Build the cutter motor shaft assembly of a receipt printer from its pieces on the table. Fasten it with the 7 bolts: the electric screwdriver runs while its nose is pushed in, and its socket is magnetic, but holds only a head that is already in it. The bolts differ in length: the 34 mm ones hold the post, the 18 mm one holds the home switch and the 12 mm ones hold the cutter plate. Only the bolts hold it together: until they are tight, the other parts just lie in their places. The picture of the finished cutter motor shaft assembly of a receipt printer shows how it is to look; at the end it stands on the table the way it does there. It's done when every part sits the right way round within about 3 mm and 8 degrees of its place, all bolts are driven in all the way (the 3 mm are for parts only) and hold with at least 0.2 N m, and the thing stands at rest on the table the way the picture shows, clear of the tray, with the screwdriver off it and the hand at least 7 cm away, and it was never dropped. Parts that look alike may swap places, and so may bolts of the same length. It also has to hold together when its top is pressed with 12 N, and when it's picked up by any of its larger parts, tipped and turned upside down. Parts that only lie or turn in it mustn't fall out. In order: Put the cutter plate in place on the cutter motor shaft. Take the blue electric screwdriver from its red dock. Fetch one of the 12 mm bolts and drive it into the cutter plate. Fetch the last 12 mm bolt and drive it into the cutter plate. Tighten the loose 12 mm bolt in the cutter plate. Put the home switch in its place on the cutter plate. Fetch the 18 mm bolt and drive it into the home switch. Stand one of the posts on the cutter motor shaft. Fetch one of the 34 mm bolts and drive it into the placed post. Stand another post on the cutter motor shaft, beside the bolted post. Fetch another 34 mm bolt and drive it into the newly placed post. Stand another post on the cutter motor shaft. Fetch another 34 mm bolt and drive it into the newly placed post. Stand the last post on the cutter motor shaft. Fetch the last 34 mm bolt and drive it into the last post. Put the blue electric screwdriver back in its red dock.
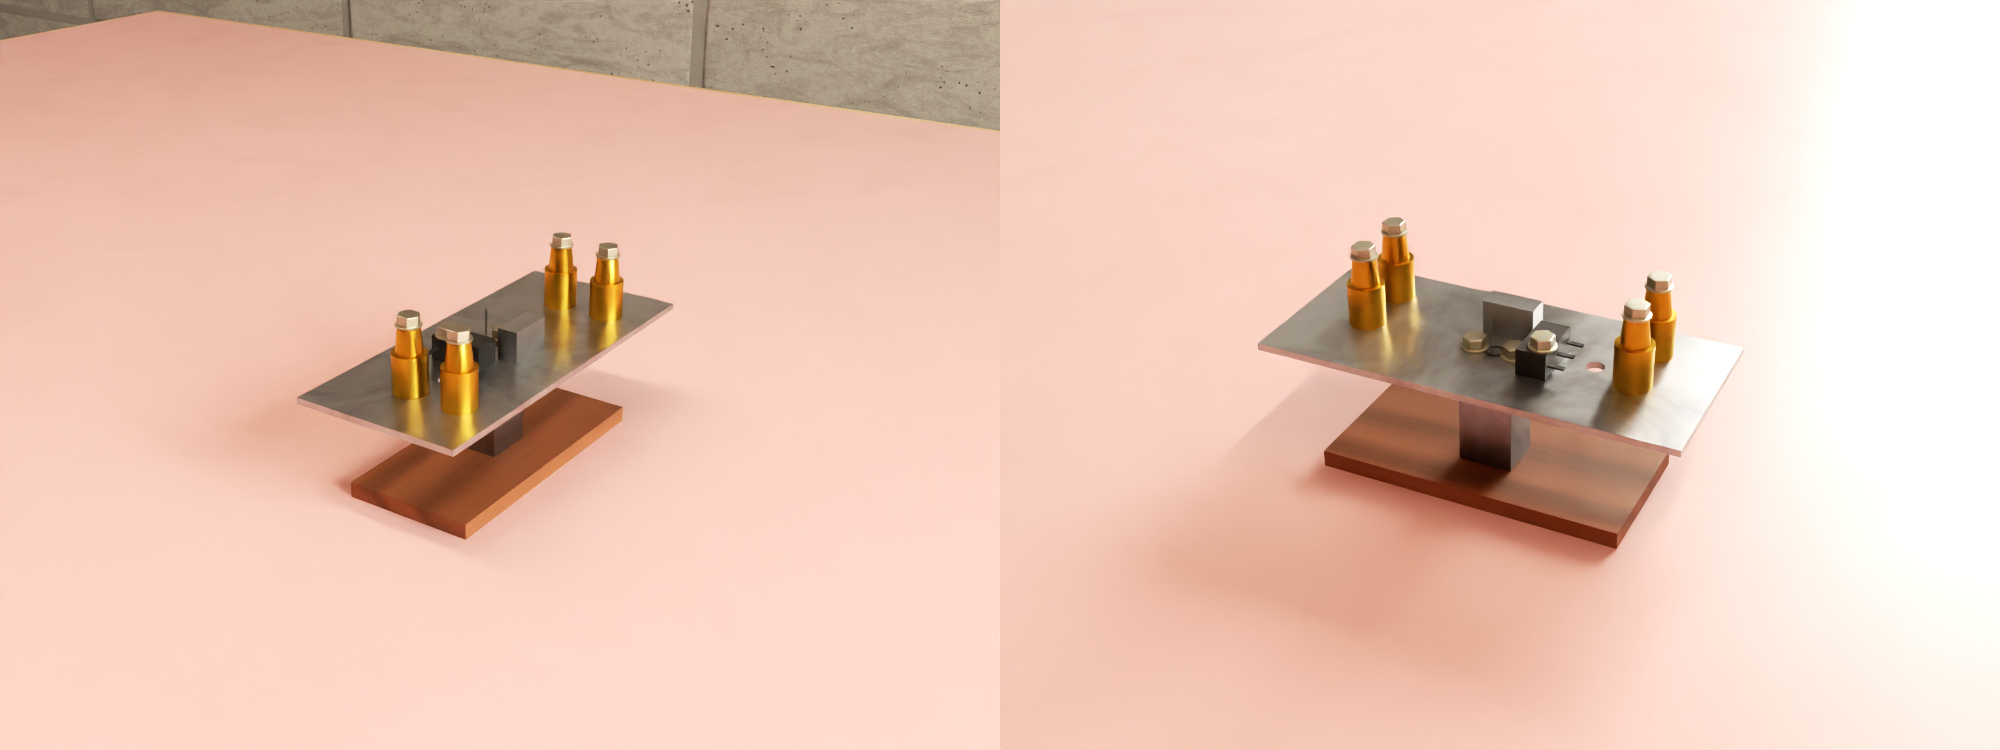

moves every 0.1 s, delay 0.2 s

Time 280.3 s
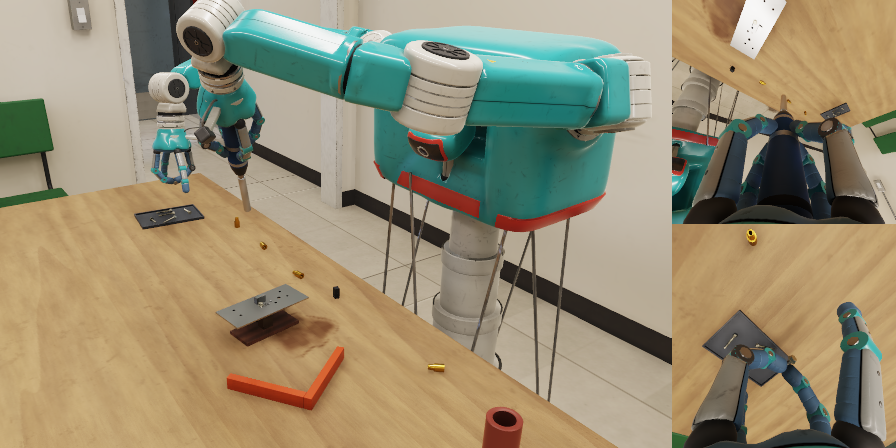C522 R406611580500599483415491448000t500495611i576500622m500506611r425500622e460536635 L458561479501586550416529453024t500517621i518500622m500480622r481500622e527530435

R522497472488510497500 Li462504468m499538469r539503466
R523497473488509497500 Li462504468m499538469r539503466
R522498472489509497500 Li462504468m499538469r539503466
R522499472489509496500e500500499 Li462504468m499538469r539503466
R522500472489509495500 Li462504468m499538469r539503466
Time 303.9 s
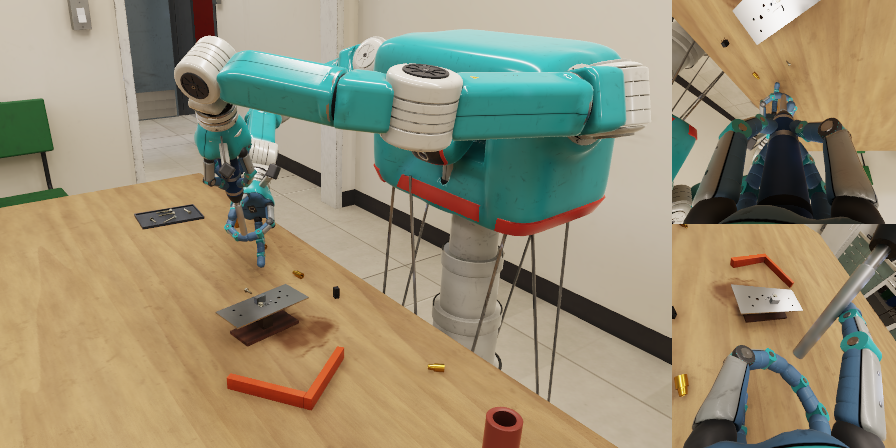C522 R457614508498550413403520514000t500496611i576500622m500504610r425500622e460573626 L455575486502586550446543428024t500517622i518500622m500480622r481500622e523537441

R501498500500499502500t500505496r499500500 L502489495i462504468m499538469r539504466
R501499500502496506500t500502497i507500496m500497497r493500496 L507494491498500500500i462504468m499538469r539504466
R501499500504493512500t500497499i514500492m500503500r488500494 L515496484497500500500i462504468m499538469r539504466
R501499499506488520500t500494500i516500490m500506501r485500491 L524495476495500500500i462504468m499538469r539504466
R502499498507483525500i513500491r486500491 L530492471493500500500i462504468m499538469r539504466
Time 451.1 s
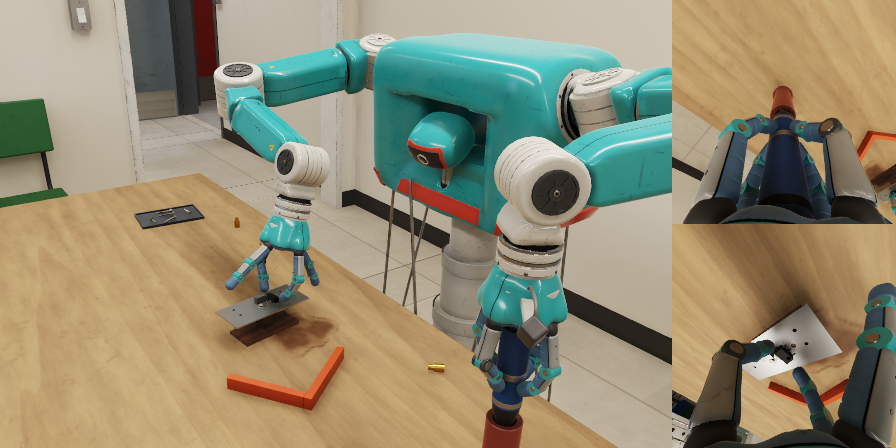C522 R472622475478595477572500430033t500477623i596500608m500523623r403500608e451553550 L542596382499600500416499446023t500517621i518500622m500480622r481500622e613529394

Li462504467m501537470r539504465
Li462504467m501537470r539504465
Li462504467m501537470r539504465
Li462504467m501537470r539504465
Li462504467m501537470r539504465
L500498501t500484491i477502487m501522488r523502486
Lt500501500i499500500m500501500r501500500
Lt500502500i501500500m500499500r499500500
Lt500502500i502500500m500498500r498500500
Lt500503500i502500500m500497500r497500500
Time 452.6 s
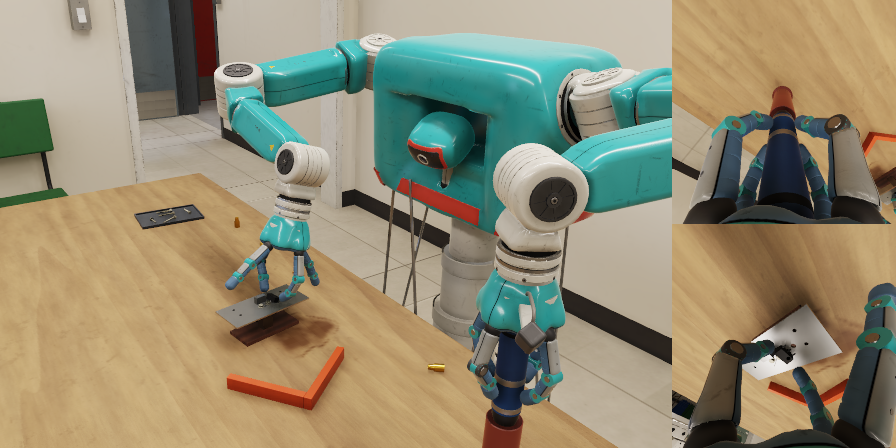C522 R472622475478595477572500430033t500477623i596500608m500523623r403500608e451553550 L542598382499600499416499446042t500527622i527500623m500472623r473500623e613529394

hold
Lt500501500r499500500
hold
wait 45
R501500501499501502500
R501501501498502503500
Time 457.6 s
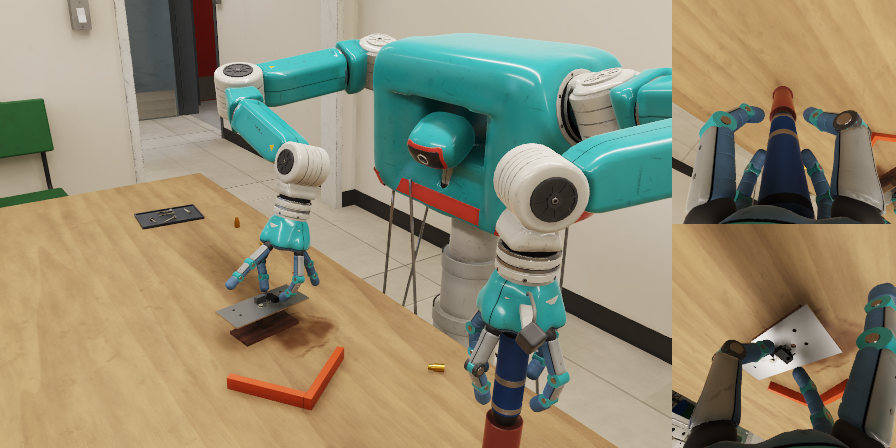C522 R472622475478595477572500430033t500477623i596500608m500523623r403500608e451553550 L542598382499600499416499446060t500536623i536500623m500463623r463500623e613529394

R502501501498502502500
R501501501
hold
hold
R500498500
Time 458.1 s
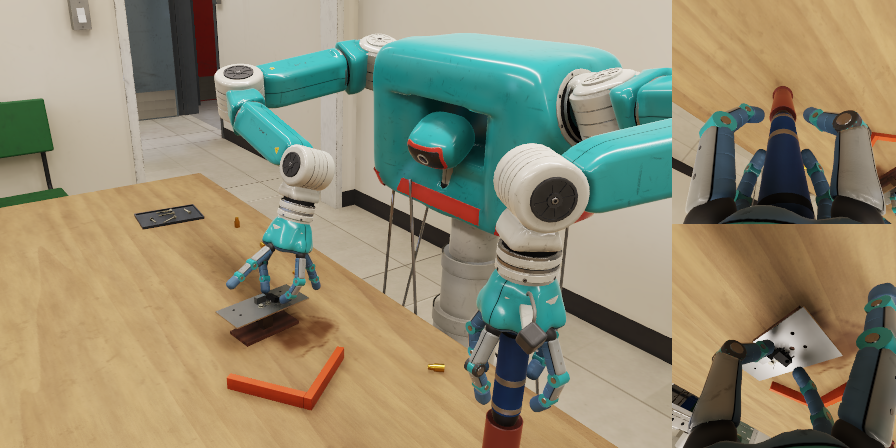C522 R472623475474593475570500429033t500477623i596500608m500523623r403500608e451554550 L542598382499600499416499446060t500536623i536500623m500463623r463500623e613529394

R500499500
hold
R501499501
hold
R500499500
Rt500503500m500498500
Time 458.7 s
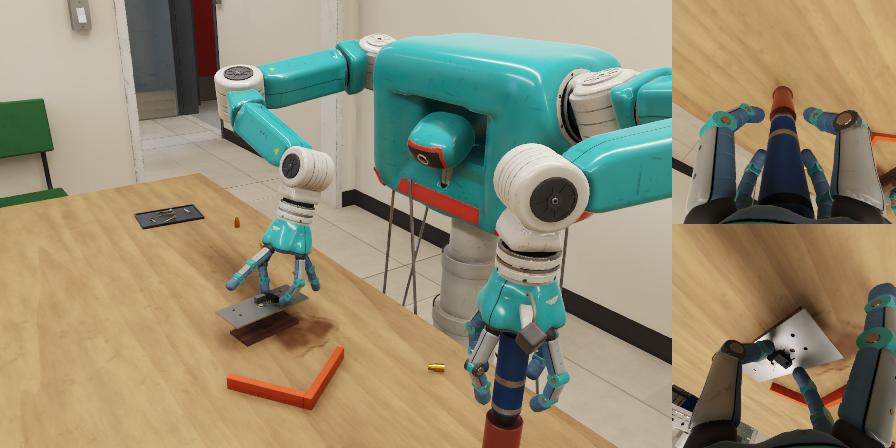C522 R472624475474593475570500429033t500477623i596500608m500523623r403500608e451554550 L542598382499600499416499446060t500536623i536500623m500463623r463500623e613529394

Rt500505500m500496500
hold
Rt500505500m500496500
Rt500505500m500496500
Rt500505500m500496500
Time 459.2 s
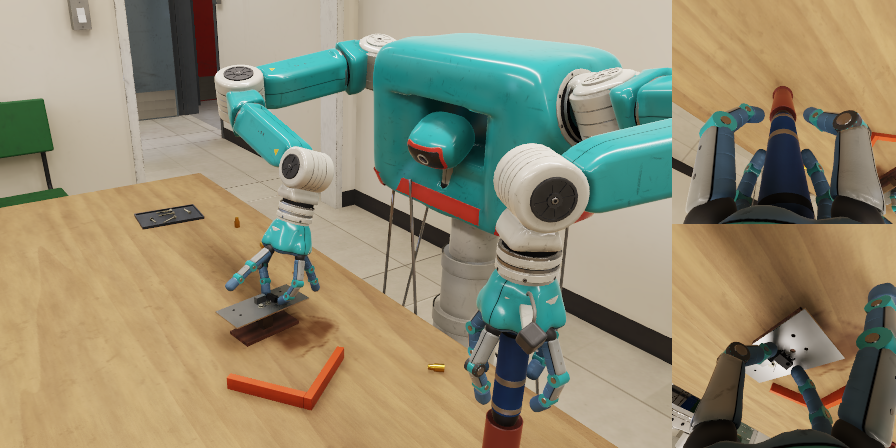C522 R472624475474593475570500429025t500481623i596500608m500520623r403500608e451554550 L542598382499600499416499446060t500536623i536500623m500463623r463500623e613529394

Rt500505500m500496500
Rt500505500m500496500
Rt500502499m500497499r501500501
Rt500505497i498500502m500491496r504500503
Rt500507495i495500504m500488493r505500504
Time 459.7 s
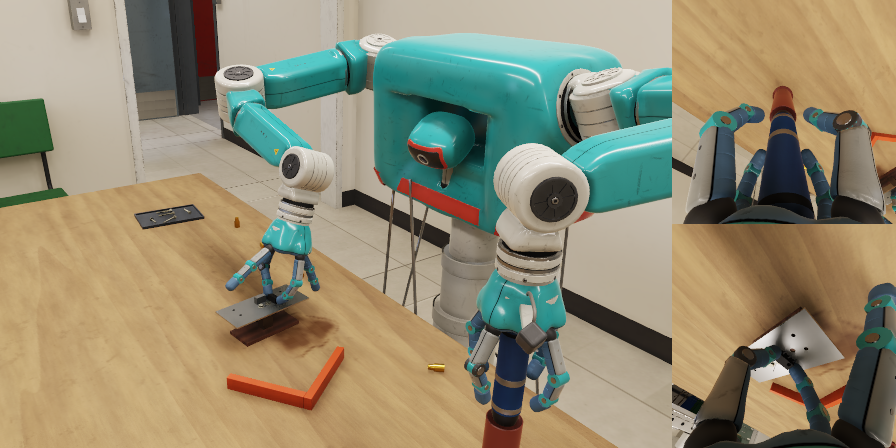C522 R472624475474593475570500429017t500487624i596500608m500517624r403500608e451554550 L542598382499600499416499446060t500536623i536500623m500463623r463500623e613529394

Rr505500504
Rt500508496i495500504m500488494r505500504
Ri495500504m500489495r505500504
Ri495500504m500490496r505500504
Ri494500504r506500504
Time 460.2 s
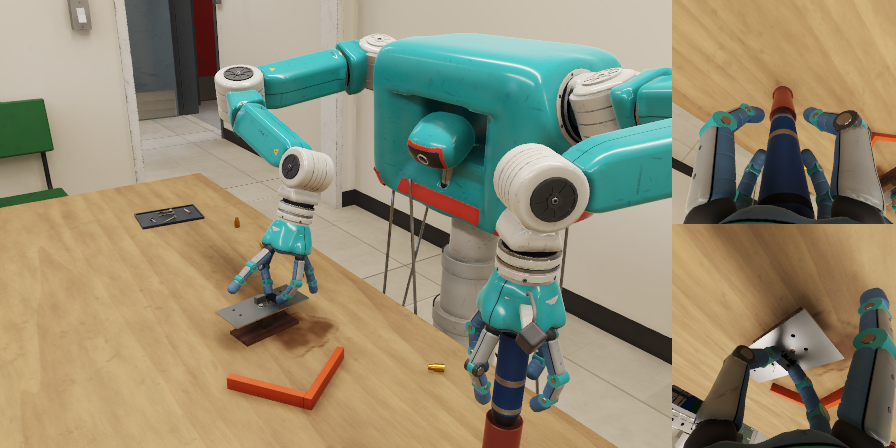C522 R472624475474593475570500429015t500487623i591500612m500515622r410500613e451554550 L542598382499600499416499446060t500536623i536500623m500463623r463500623e613529394

Ri494500504m500489495r506500504
Ri494500504r506500503
Ri494500503r506500503
R501497501i494500503r506500503
R501494501i495500503r506500503
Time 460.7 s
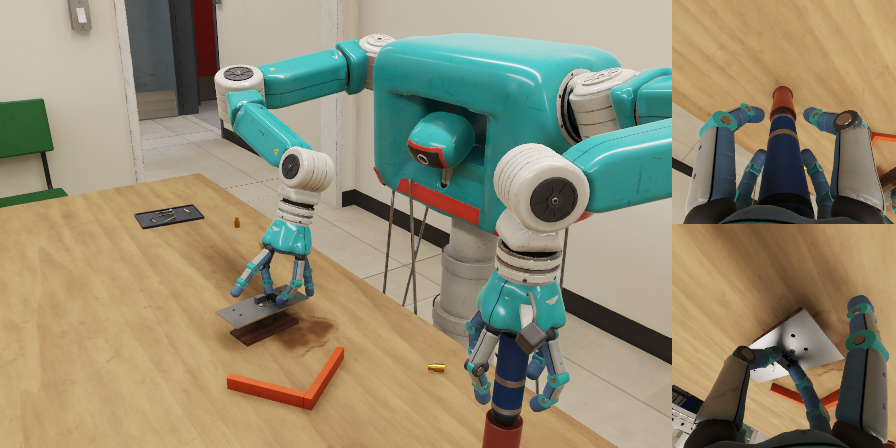C522 R472624475474593475570500429015t500487623i583500618m500516623r418500619e451554550 L542598382499600499416499446060t500536623i536500623m500463623r463500623e613529394

R500491501501500499500i495500502
R500492500502501498500
R500495499504501496500
R500496498505500494500e502495496
R500496498506500493500
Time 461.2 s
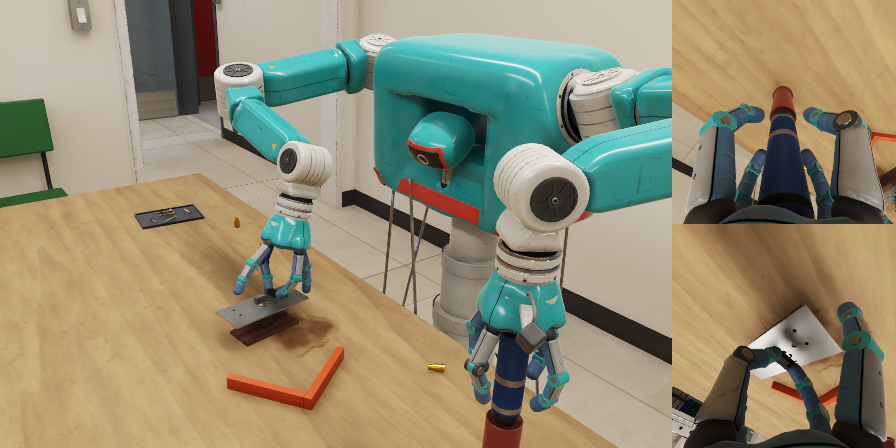C522 R472621475476594477570500428015t500487623i575500622m500516623r424500622e451553550 L542598382499600499416499446060t500536623i536500623m500463623r463500623e613529394

R500497498507501492500
R499498499508501492500
R499497499508501492500
R500496498507501493500
R500497498506501494500
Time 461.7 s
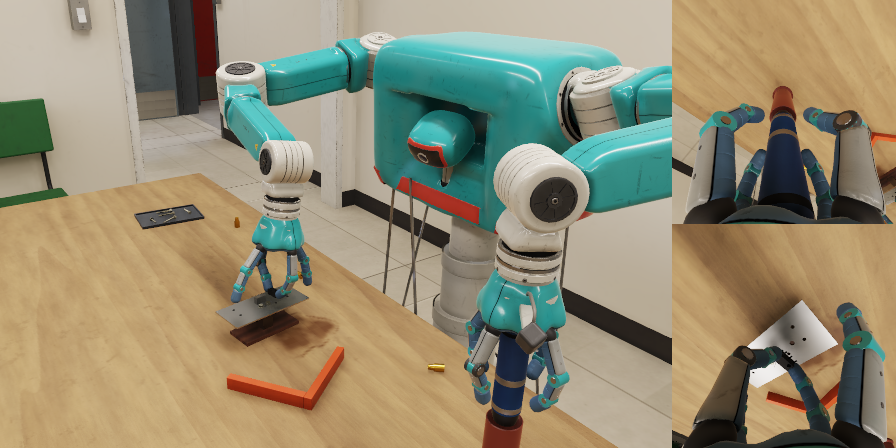C522 R472621474490599490569500427015t500487623i575500622m500516623r424500622e453552547 L542598382499600499416499446060t500536623i536500623m500463623r463500623e613529394

R500498499505500495500
R500498499503500497500
R500497500502500498500t500507497
hold
hold
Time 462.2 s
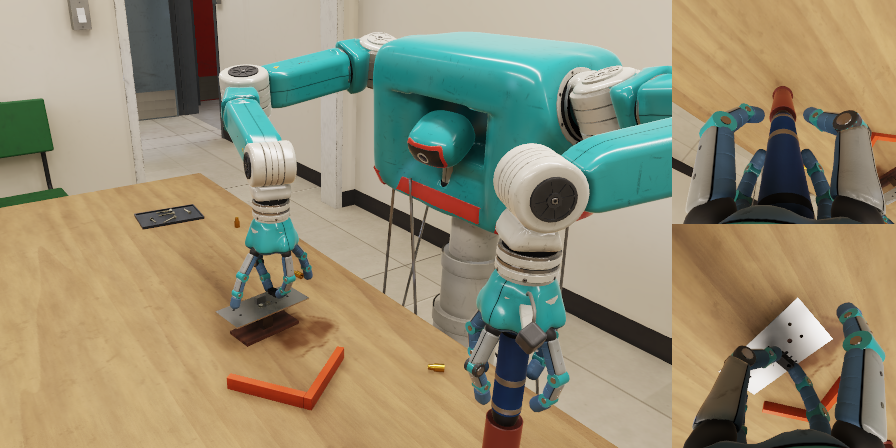C522 R472620474499600499568500427015t500487623i575500622m500516623r424500622e455553544 L542598382499600499416499446060t500536623i536500623m500463623r463500623e613529394

hold
hold
hold
hold
hold
hold
hold
hold
hold
hold
hold
hold
hold
hold
hold
hold
hold
hold
hold
hold
hold
hold
hold
hold
hold
hold
hold
hold
hold
hold
hold
hold
hold
hold
Rt500508496
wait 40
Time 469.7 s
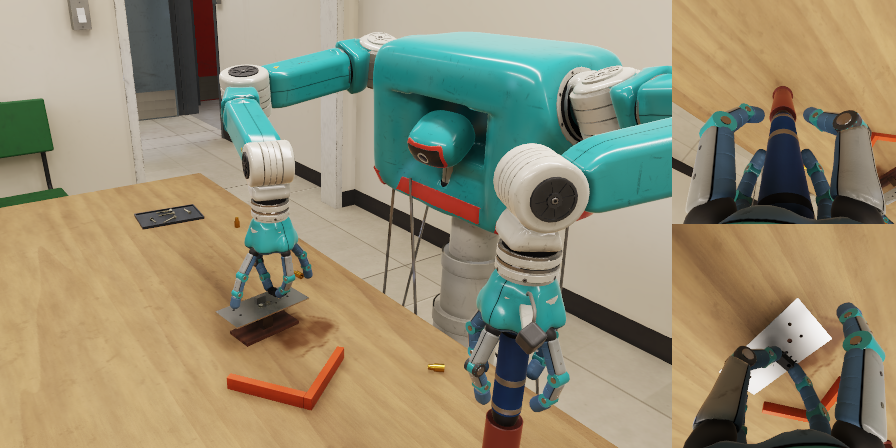C522 R472620474500600500568500427015t500487623i575500622m500516623r424500622e455553544 L542598382499600499416499446060t500536623i536500623m500463623r463500623e613529394

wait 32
R500499500499500501500
R500500501498499503500
R500501502496499505500
R500501502495498506500
R500501501496498505500
R501500501497499504500
R501501501497499503500
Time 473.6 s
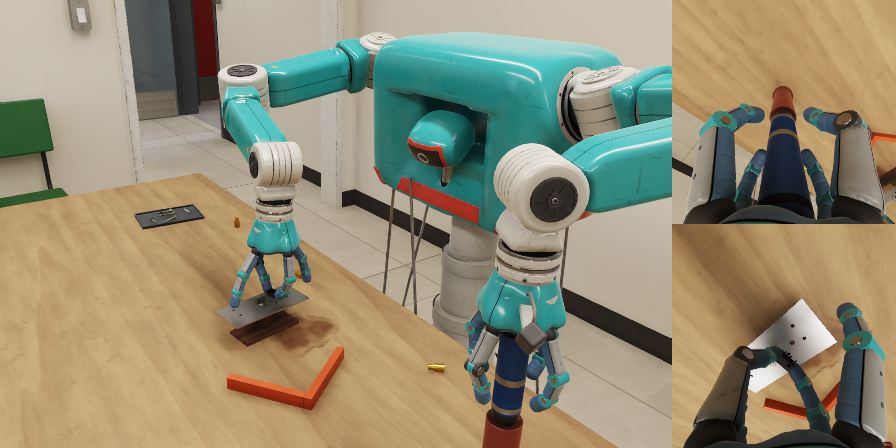C522 R471621474494600495570500428015t500487623i575500622m500516623r424500622e454553546 L542598382499600499416499446060t500536623i536500623m500463623r463500623e613529394

hold
R500500500
hold
R501499500
R501499501
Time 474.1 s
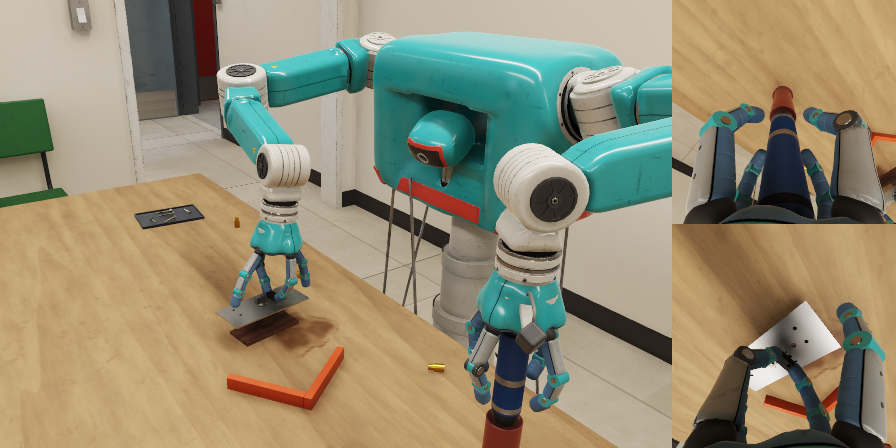C522 R471622474490599491571501429015t500487623i575500622m500516623r424500622e453553546 L542598382499600499416499446060t500536623i536500623m500463623r463500623e613529394

hold
R501499500
R501499500
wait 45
R500499501
hold
hold
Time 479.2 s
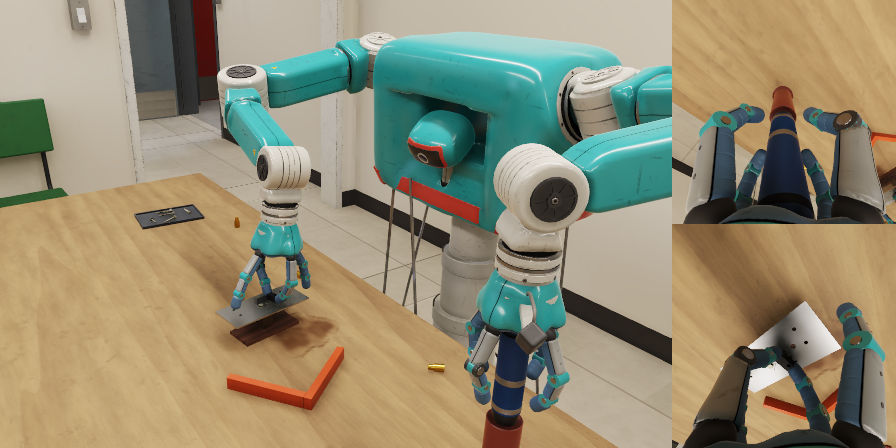C522 R471623474490599491571501429015t500487623i575500622m500516623r424500622e453553546 L542598382499600499416499446060t500536623i536500623m500463623r463500623e613529394

R500499500
hold
R501499500
R501499500
hold
R500499500
hold
R501499500
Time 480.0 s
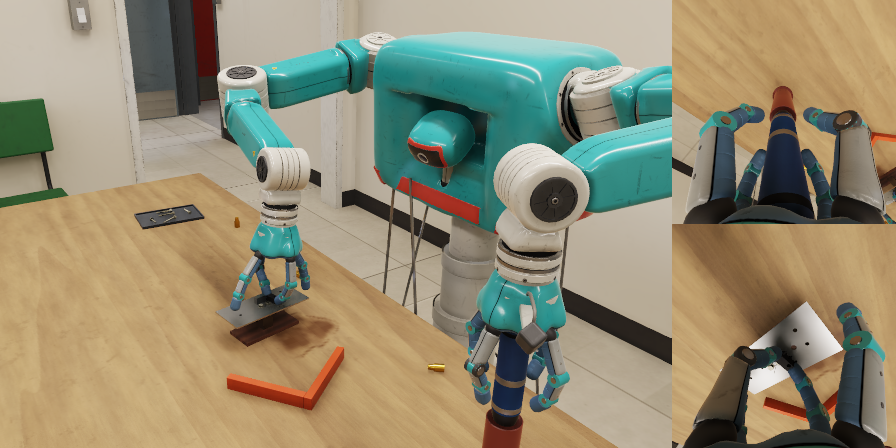C522 R471624474490599491571501429015t500487623i575500622m500516623r424500622e453554546 L542598382499600499416499446060t500536623i536500623m500463623r463500623e613529394

R501499500
Rm500489495
R501499500
R501500500
hold
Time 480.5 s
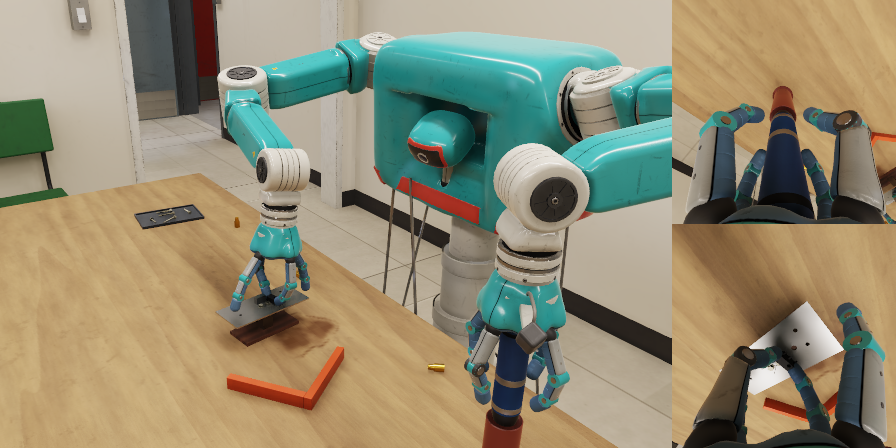C522 R471624474490599491571501429015t500488623i575500622m500516623r424500622e454554546 L542598382499600499416499446060t500536623i536500623m500463623r463500623e613529394

hold
hold
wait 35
Rt500506497m500490496
Rt500503499m500496499
Rt500499500m500501500
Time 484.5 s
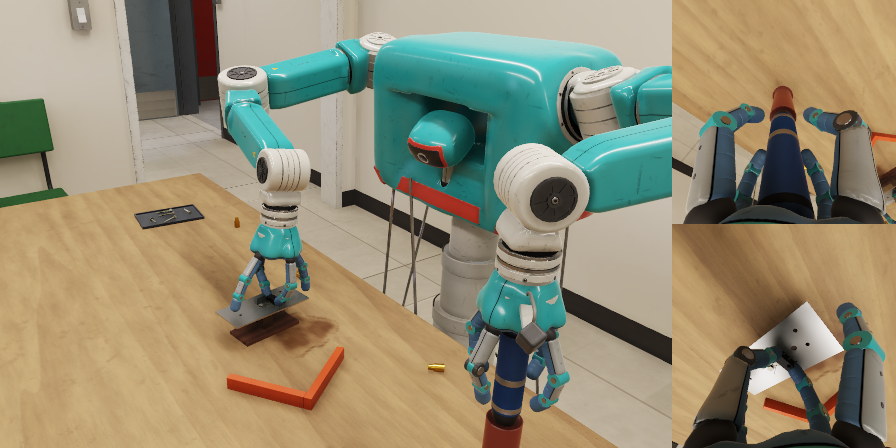C522 R471624474489599491571501429015t500488623i575500622m500516623r424500622e454554546 L542598382499600499416499446060t500536623i536500623m500463623r463500623e613529394

Rt500498500m500502500
Rt500497500m500503500
Rt500496500m500504500
Rt500491500i509500496m500507500r491500496
Rt500490501i511500494m500508501r488500494
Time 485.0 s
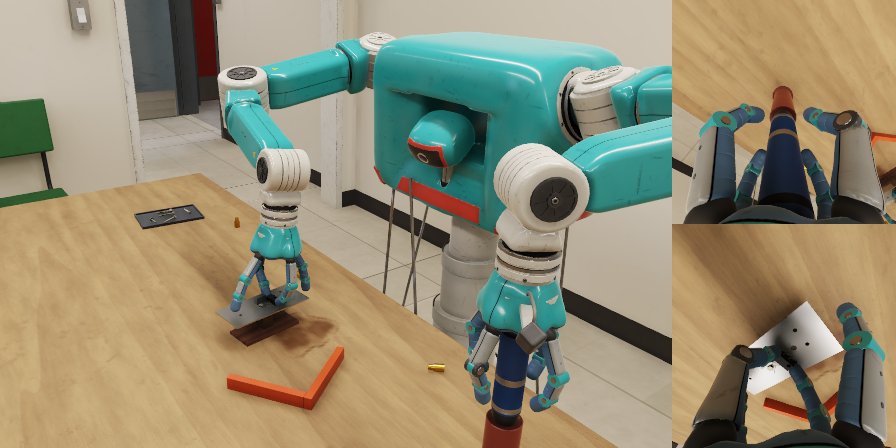C522 R471624474490599491571501429018t500486622i575500622m500518623r424500622e454554546 L542598382499600499416499446060t500536623i536500623m500463623r463500623e613529394

Rt500490501i515500492m500507501r486500491
Rt500493501i513500491m500506501r489500492
Ri511500492m500503501r491500492
R500499501t500502500m500498500
Rt500507498i502500498m500491497r496500497
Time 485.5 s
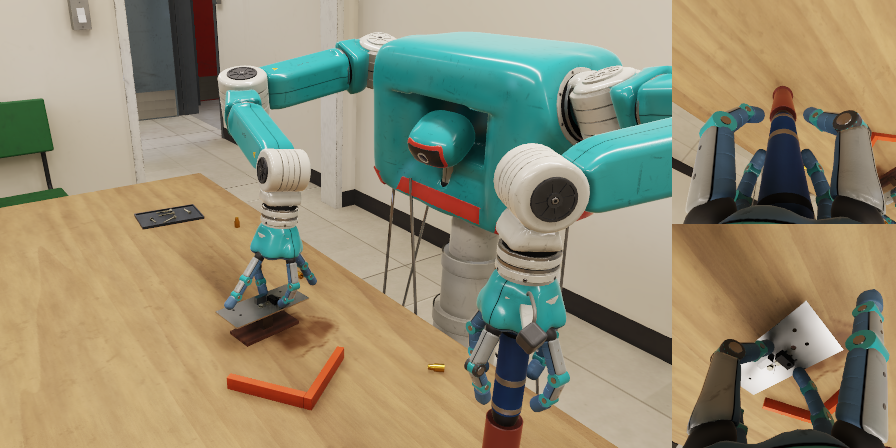C522 R471624474490599491571501429034t500476622i592500612m500524623r411500615e454554546 L542598382499600499416499446060t500536623i536500623m500463623r463500623e613529394

R500498501t500509497i498500502m500488496r501500500
R500497501i495500504r504500503
Rt500497502i501500499m500504502r499500499
Rt500494503i504500497m500508504r494500495
Rt500494503m500510504
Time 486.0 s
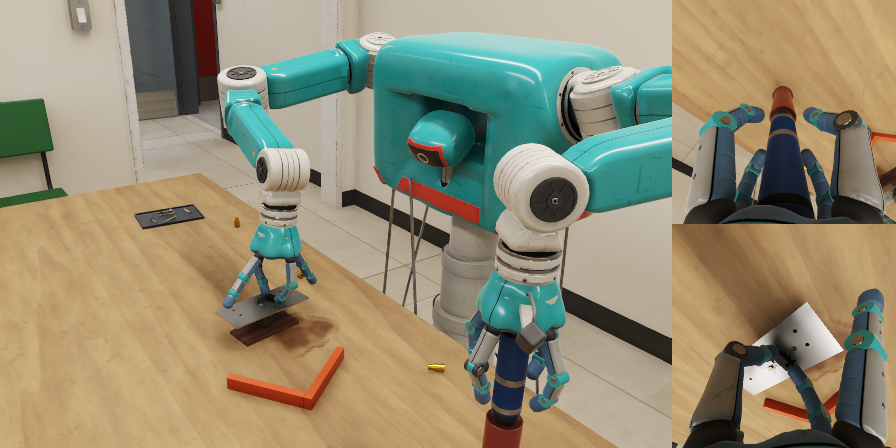C522 R471624474490599491571501429018t500483620i590500614m500515620r410500614e453554546 L542598382499600499416499446060t500536623i536500623m500463623r463500623e613529394

Ri505500496m500504502
Rt500499500m500501500
hold
hold
hold
